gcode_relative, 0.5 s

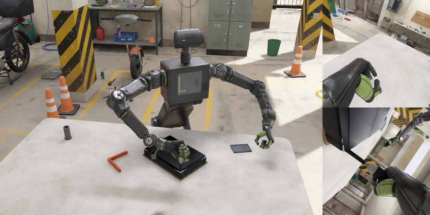R 581 -202 173, 95 27 -13, -28 96 -8, 0, tips 35 63 103, 20 37 69, 6 34 70, -9 31 64, -22 32 60. L 503 268 91, 10 -79 -61, -96 -23 13, 2, tips 18 -35 106, 18 -60 108, 6 -43 74, -10 -40 66, -21 -39 60. Base. Camera 1748 -711 1147, -84 27 -47, 31 95 -1

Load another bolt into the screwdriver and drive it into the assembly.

T1 G91 G1 X0.0 Y-0.1 Z-1.1
